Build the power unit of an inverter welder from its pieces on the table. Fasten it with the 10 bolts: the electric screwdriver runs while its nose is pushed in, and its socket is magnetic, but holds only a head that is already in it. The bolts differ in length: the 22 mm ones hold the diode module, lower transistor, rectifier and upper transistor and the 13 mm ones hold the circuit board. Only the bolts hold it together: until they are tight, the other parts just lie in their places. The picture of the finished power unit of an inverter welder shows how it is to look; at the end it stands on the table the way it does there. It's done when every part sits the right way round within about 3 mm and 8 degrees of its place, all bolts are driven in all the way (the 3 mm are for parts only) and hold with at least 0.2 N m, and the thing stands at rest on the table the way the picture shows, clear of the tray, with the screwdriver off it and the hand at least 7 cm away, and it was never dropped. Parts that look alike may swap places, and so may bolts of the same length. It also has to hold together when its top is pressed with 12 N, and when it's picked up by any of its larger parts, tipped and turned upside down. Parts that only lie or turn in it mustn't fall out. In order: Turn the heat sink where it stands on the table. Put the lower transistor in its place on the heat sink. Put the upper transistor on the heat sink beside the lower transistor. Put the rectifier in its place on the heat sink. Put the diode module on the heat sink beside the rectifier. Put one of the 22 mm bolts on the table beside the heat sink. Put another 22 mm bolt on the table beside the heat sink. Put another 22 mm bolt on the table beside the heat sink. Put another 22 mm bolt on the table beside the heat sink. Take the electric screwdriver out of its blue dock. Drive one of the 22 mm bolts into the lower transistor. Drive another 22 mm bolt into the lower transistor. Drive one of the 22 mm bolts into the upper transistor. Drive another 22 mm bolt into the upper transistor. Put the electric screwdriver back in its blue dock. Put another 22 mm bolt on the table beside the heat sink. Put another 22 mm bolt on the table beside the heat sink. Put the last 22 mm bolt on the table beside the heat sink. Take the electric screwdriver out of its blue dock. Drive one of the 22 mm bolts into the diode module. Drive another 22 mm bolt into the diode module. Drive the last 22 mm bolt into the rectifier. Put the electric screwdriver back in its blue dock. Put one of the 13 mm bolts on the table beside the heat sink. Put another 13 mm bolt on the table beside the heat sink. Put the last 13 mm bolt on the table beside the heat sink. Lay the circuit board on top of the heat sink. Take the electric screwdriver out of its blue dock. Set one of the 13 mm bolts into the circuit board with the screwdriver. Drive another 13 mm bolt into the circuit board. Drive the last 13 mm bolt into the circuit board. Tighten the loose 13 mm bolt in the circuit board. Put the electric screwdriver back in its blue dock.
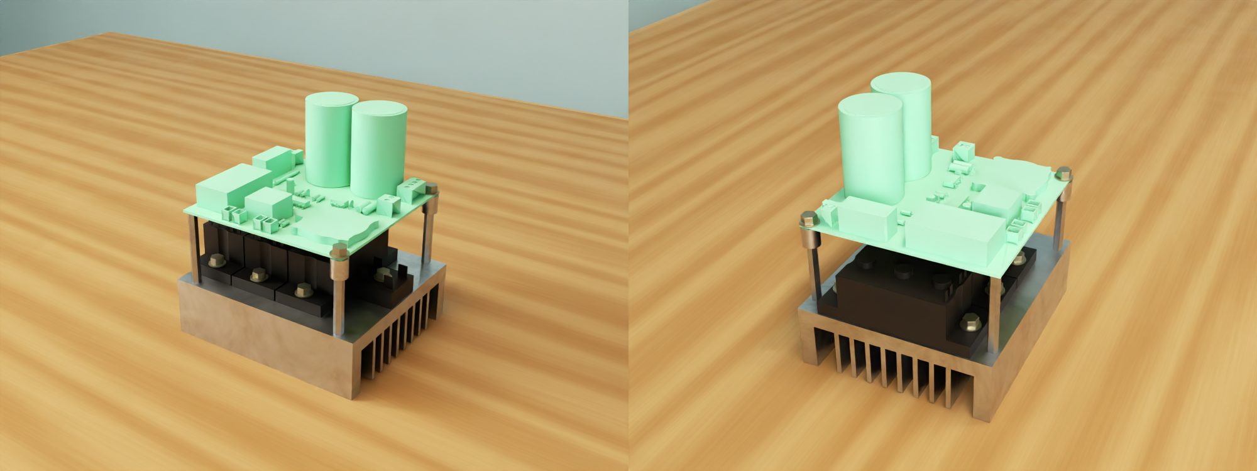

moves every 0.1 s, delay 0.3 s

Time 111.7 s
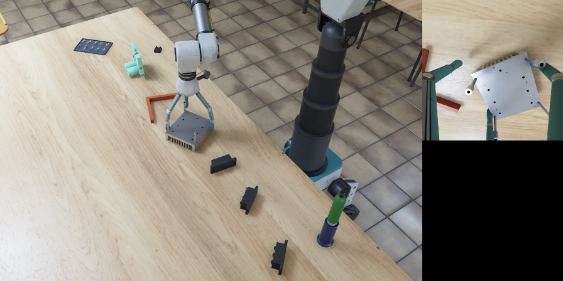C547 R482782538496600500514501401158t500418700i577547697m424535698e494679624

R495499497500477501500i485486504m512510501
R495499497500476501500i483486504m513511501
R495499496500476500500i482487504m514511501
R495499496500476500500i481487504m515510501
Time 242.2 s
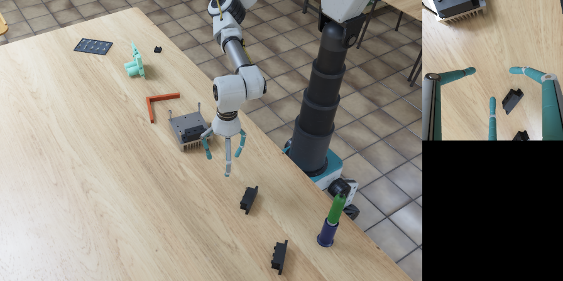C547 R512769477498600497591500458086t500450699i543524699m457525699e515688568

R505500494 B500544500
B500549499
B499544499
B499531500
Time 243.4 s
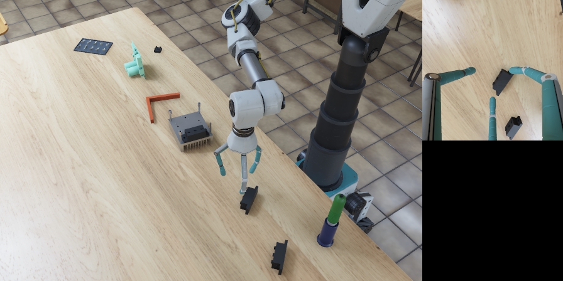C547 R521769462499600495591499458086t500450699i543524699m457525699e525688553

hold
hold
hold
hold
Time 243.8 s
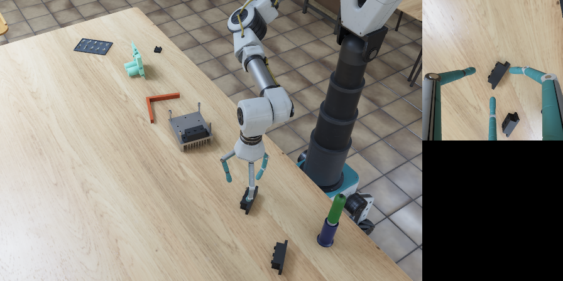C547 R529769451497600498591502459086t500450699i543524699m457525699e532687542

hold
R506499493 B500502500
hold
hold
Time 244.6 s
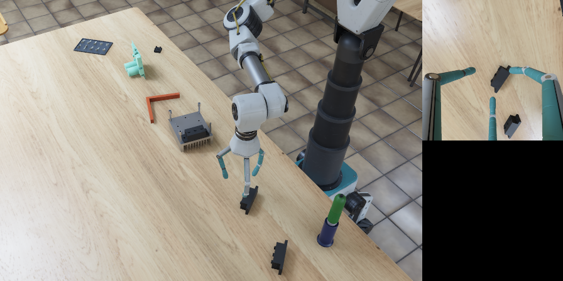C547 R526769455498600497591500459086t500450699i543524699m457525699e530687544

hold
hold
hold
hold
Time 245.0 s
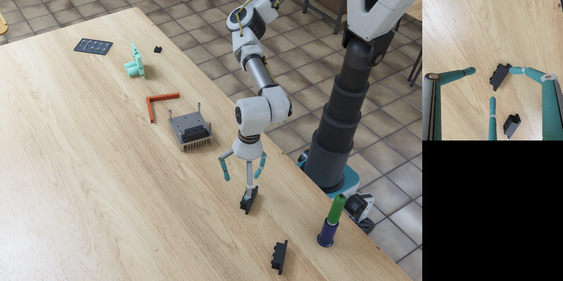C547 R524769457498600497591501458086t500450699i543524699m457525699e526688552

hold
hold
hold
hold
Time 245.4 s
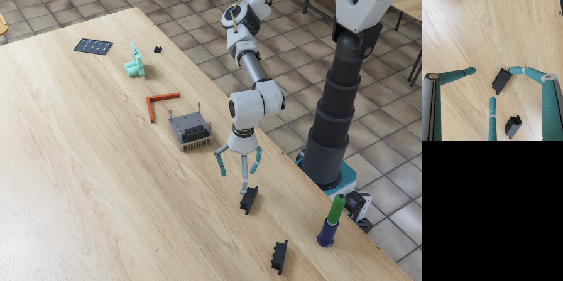C547 R525769457499600496591500458086t500450699i543524699m457525699e529687545

hold
hold
hold
hold
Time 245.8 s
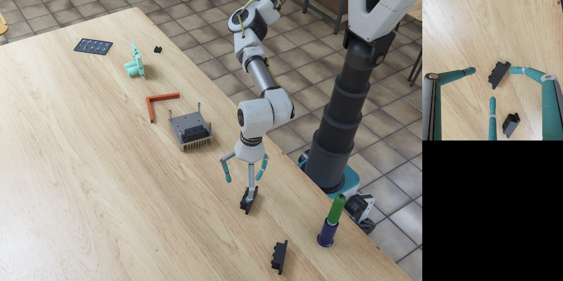C547 R526769455498600498591501459086t500450699i543524699m457525699e526688550

hold
hold
hold
hold
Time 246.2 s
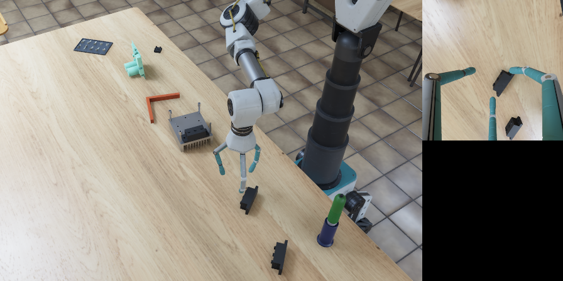C547 R524769459499600496591499458086t500450699i543524699m457525699e529687547

hold
hold
hold
hold
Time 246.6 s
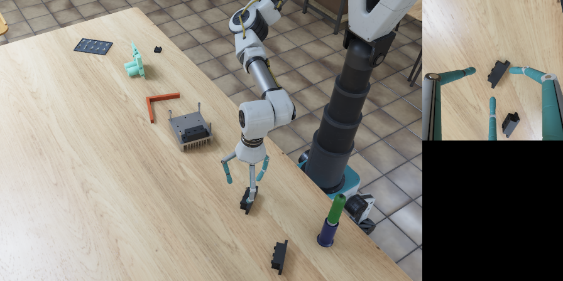C547 R527769454497600498591502459086t500450699i543524699m457525699e527688549

hold
hold
hold
hold
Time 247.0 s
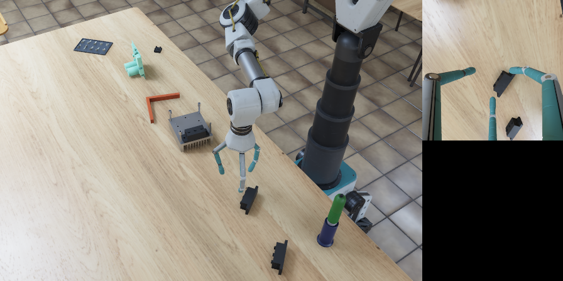C547 R523769460499600496591499458086t500450699i543524699m457525699e528688548

hold
hold
hold
hold
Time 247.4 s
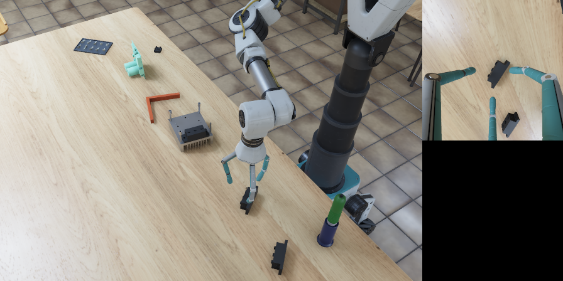C547 R527769453497600498591502459086t500450699i543524699m457525699e528688548

hold
hold
hold
hold
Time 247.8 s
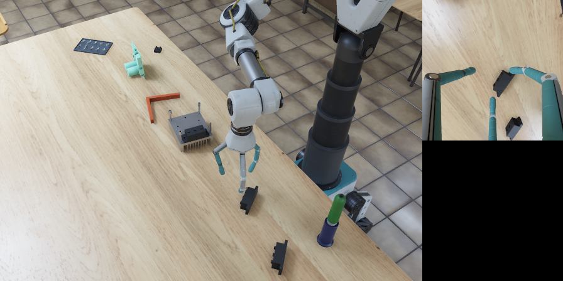C547 R522769460499600496591499458086t500450699i543524699m457525699e527688549

hold
hold
hold
hold
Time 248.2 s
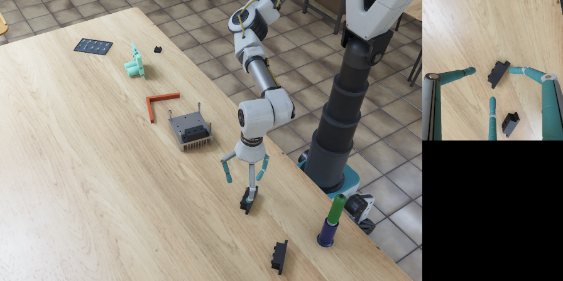C547 R527769453497600498591502459086t500450699i543524699m457525699e528688547

hold
hold
hold
hold
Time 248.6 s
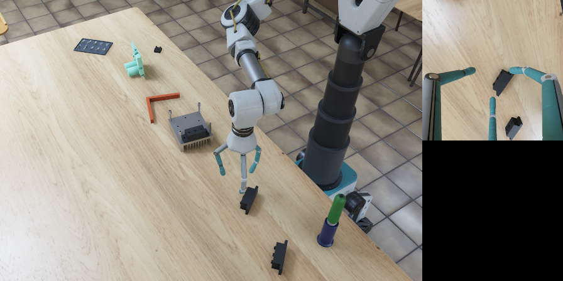C547 R523769460499600496591499458086t500450699i543524699m457525699e527688550

hold
hold
hold
hold
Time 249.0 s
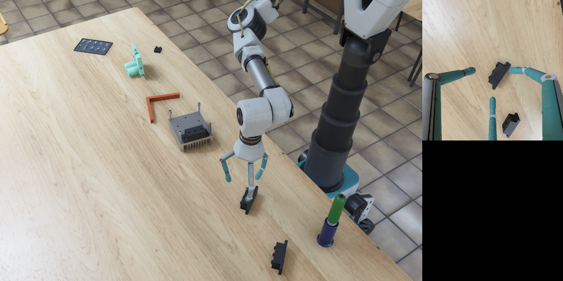C547 R527769453498600498591501459086t500450699i543524699m457525699e528688547

hold
hold
hold
hold
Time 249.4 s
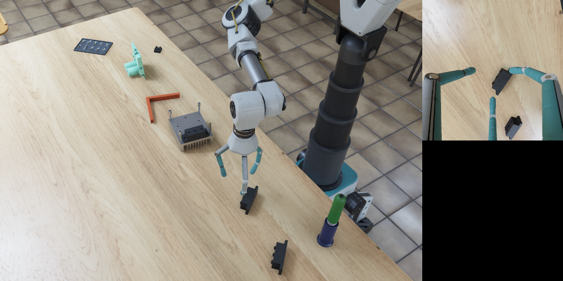C547 R523769459499600496591500458086t500450699i543524699m457525699e527688550

hold
hold
hold
hold
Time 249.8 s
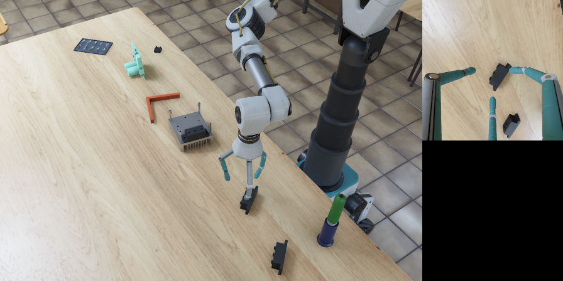C547 R527769454498600497591501459086t500450699i543524699m457525699e529688547

hold
hold
hold
hold
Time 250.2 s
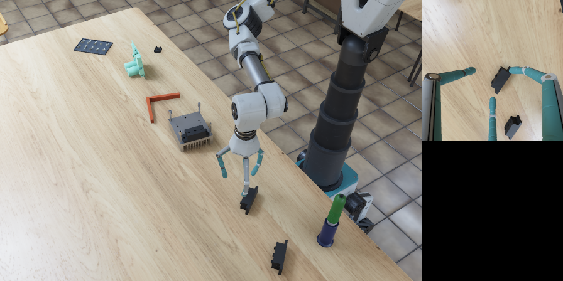C547 R524769458498600496591500458086t500450699i543524699m457525699e527688550

hold
hold
hold
hold
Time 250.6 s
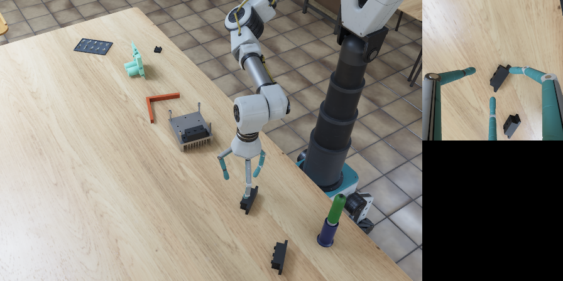C547 R526769455498600497591501459086t500450699i543524699m457525699e528688547

hold
hold
hold
hold
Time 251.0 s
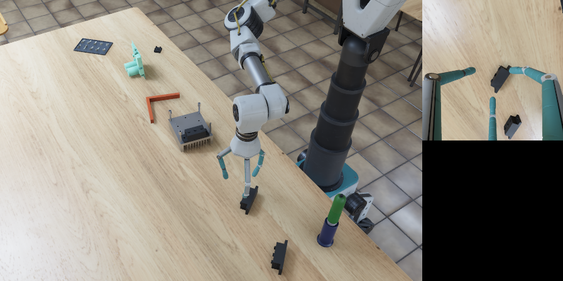C547 R524769457498600497591500458086t500450699i543524699m457525699e527688549

hold
hold
hold
hold
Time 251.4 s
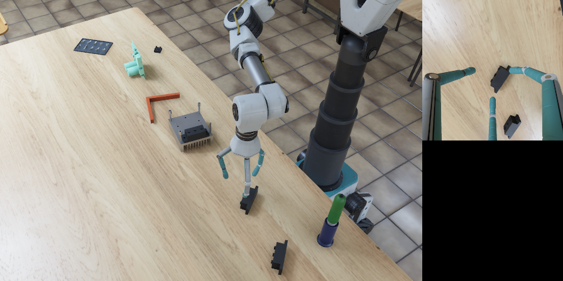C547 R525769456498600497591500458086t500450699i543524699m457525699e528688547

hold
hold
hold
hold
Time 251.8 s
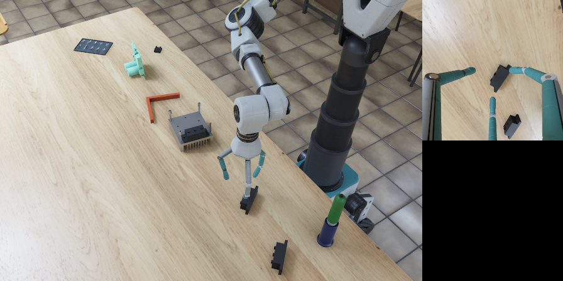C547 R525769456498600497591501458086t500450699i543524699m457525699e527688549

hold
hold
hold
hold
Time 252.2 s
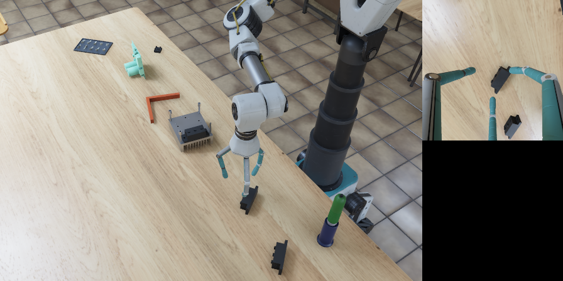C547 R525769457498600497591500458086t500450699i543524699m457525699e528688548

hold
hold
hold
hold
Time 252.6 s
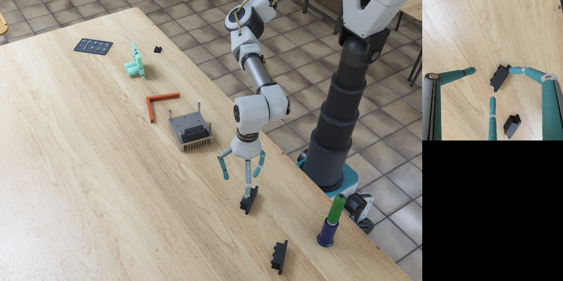C547 R525769456498600497591501458086t500450699i543524699m457525699e527688548

hold
hold
hold
hold
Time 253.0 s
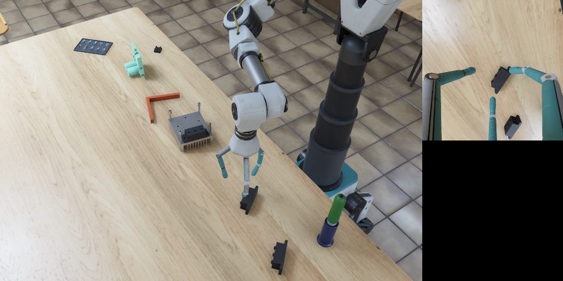C547 R525769457498600497591500458086t500450699i543524699m457525699e527688548

hold
hold
hold
hold
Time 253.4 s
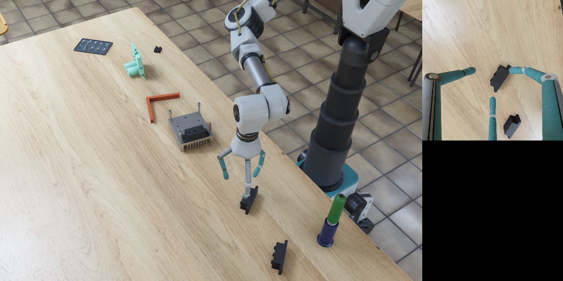C547 R525769456498600497591500458086t500450699i543524699m457525699e527688548

hold
hold
hold
hold
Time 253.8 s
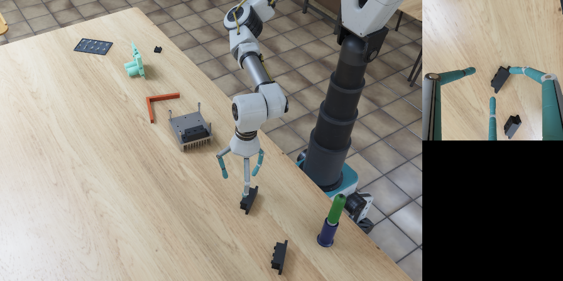C547 R525769457498600497591500458086t500450699i543524699m457525699e527688549

hold
hold
hold
hold
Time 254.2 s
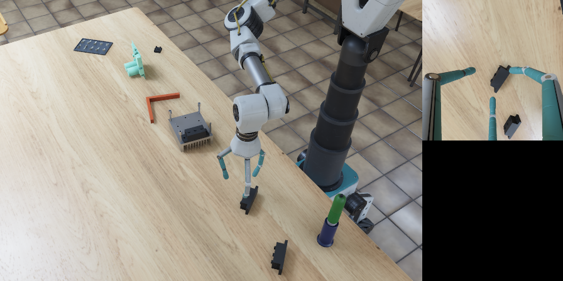C547 R525769457498600497591500458086t500450699i543524699m457525699e528688548

hold
hold
hold
hold
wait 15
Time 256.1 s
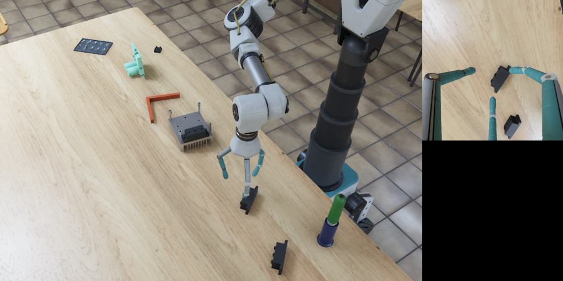C547 R525769457498600497591500458086t500450699i543524699m457525699e527688548

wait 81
R501502499
R500507499
R499515499
R498523499
R498528499
R499530499
R500526499
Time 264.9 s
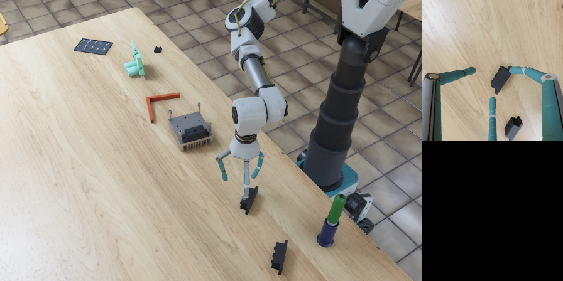C547 R524772456498600497591500458086t500450699i543524699m457525699e528688548

R501521500
R501515500
R501510500
R501505500
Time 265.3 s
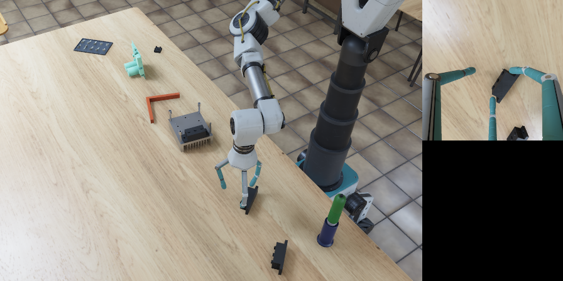C547 R524782456499600497591500458086t500450699i543524699m457525699e532691546

hold
hold
hold
hold
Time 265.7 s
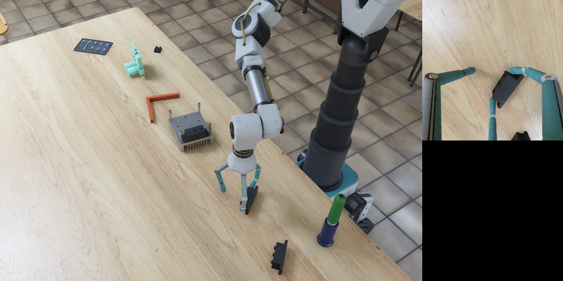C547 R524785456498600497591500458086t500450699i543524699m457525699e533692546

hold
Rt500502500i498499500m502499500
R502499500t500505500i494497500m506497500
R503499499t500509499i489494499m511493499
Rt500512499i486492499m514491499
R503499499t500507499i491495499m509495499
R503498499t500498501i500502501m500502501
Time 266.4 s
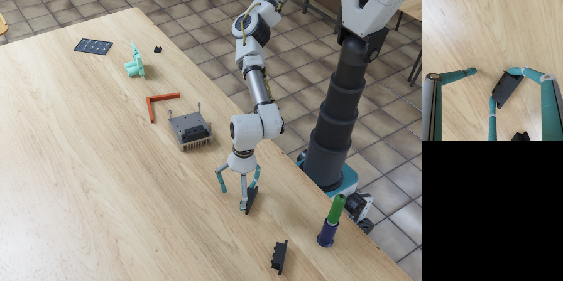C547 R524785456498600497591500458078t500454699i539522699m461523699e533692546

R503499499t500499501i497502500m503502500
R504499499t500499501i496501500m503502500
R504499499t500502500i499501500m501502500
Rt500502500i496499500m504499500
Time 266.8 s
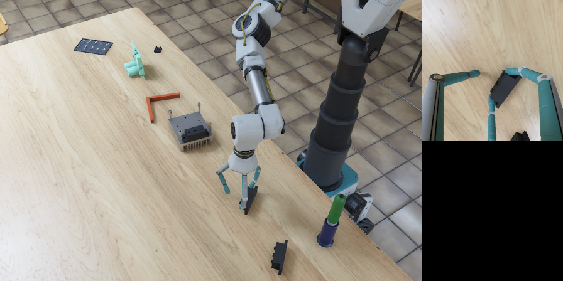C547 R524785456498600497591500458070t500460699i537519699m463519700e534692546

Rt500506499i490496499m510496499
Rt500510498i485493497m516492497
Rt500509498i485493497m516493497
hold
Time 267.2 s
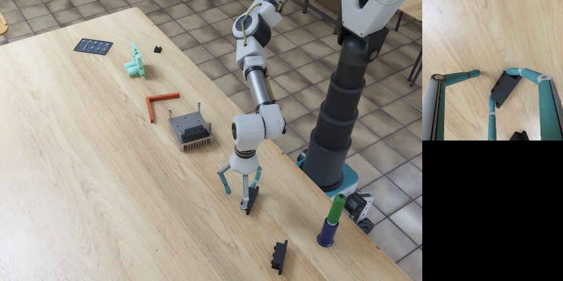C547 R525785456498600497591500458068t500463699i537520700m463520700e534692545

Rt500492502i494503500m505503500
Ri494504501m506503501
Ri492504501
Ri491502500m508502500
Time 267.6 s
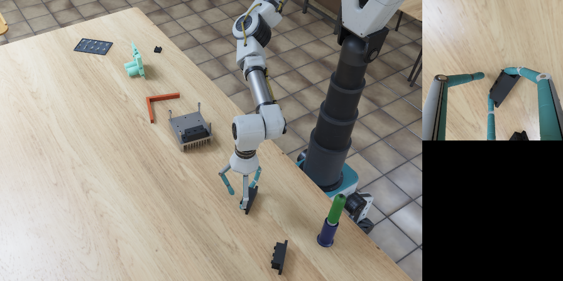C547 R525785456498600497591500458058t500472697i536516699m464516699e534692545

Ri490501499m509501499
Ri489500499m510501499
Rm511500499
Ri488499498m512500498
Ri487499498
Ri486499498m513500498
Ri485499498m514499498
Ri484499498m515499498
hold
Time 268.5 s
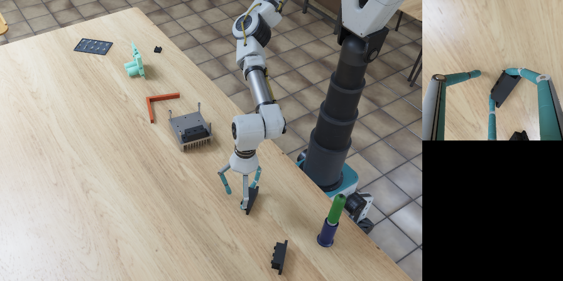C547 R525785456498600497591500458066t500463699i536519700m464519700e534692545

Ri483498497m516499497
Ri482498497m517499497
Ri481498497m518498497
Ri480498497m519498497
hold
R501497500i479498496m520498496
R502494500499499503500i478497496m521497496
R502491500498497506500m522497496
R504489499498494511500i477497496m523497496
R506489499497491518500i476496495
R508489499497488524500m524496495
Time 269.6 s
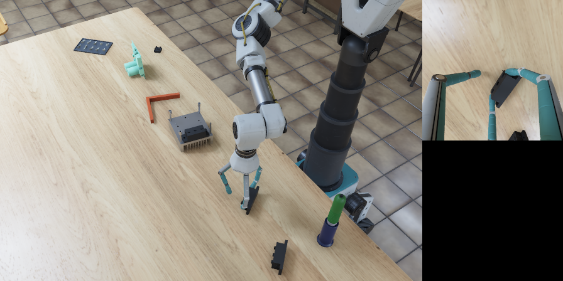C547 R525784455497600496591501459066t500463699i535519700m464519700e534692546

R509489499497485529500i475496495m525496495
R510490498498483533500i474496495m526496495
R511491498499483534500
R511492497501484535500i473496494m527496495
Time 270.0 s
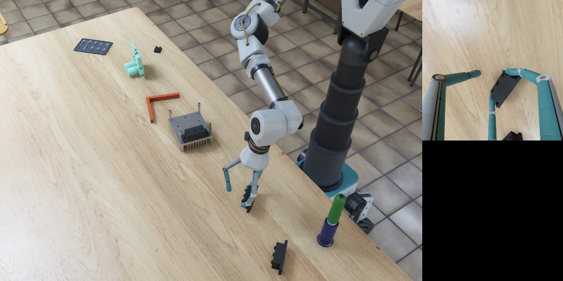C547 R525781455477597492593520469065t500463699i535519700m464519700e532693548

R509492498502485535500i472495494m528495494
R508495498504486535500m529495494e523502479
R507499499505488535500i471495494
R506503499505490533500m530495494
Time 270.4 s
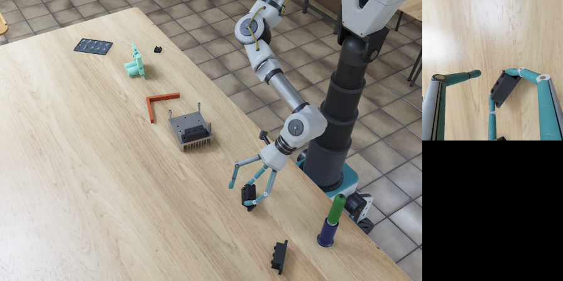C547 R525776453444581484583555486065t500463699i535519700m464519700e535695546

R505507499505491529500i470495493e538518488
R504510500504494523500i469495493m531494493
R504510501503496516500i469494493m532494493e531520500
R505509501502498509500i468494493
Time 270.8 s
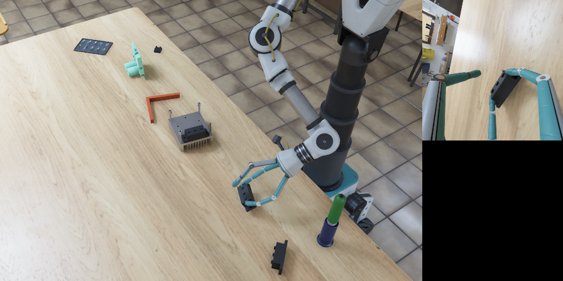C547 R525774452419555478556583500065t500463699i535519700m465519700e544696539

R506507501m533494493e516513505
R506506502i467494492m534493492
R506505502500499501500e510510506
R506505502i466494492m535494492
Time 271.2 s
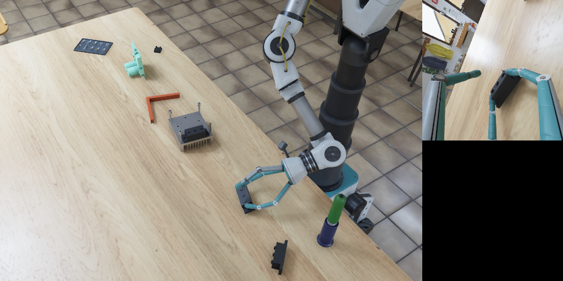C547 R525776452412540476540591506065t500463699i535519700m465519700e555702538

R504504501i465495492e508508505
Rm536495492
Ri464496492
Rm537496491
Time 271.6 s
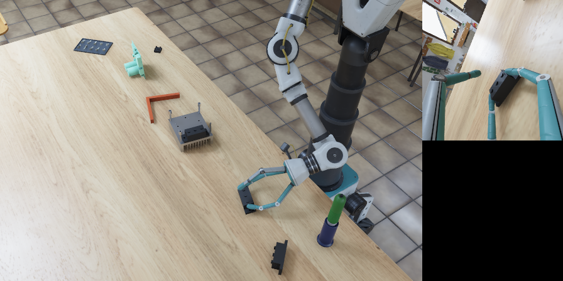C547 R527778452411539476539592506064t500463699i535517699m465517700e558706540

Ri463497492
Ri462497492m538497491
hold
Rt500498500i463498492m537498491
Rt500494500i466501493m534501492
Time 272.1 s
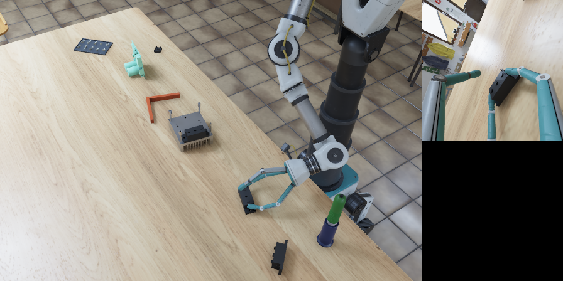C547 R528778452411539476539592506063t500463699i535517699m466517700e560707540

Ri466502493m533501492
Rm533502492
Ri467503493m533502492
Rm532503492
Ri467503493m532503493
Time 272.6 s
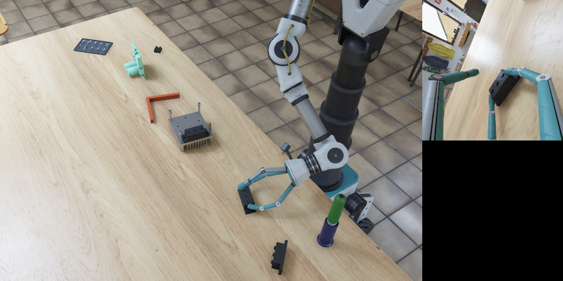C547 R528778452411539476539592506068t500458699i535518699m465518699e560707540

Rt500496500i471505494m528505494
R500501500i472506494m527505494
Ri473506495m526505495
Ri474505495m525505495
